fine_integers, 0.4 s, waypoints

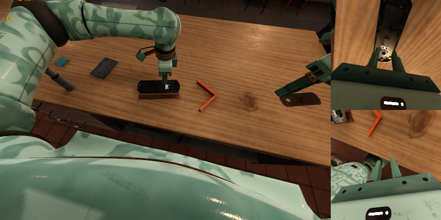R 436 -310 210, -17 38 -91, 38 -82 -42, 25. L 487 92 114, 0 2 -100, 97 26 0, 33. Base. Camera 160 11 507, 40 10 -91, 23 -97 0
43621,-30986,20975,-26560,-5856,1232,2454,48707,9152,11437,-19063,-24821,-208,3277,0,0,0

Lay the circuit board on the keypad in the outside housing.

43637,-30843,21035,-26578,-5858,1240,2454,48661,9347,11437,-19061,-24813,-186,3277,-1,6474,-1
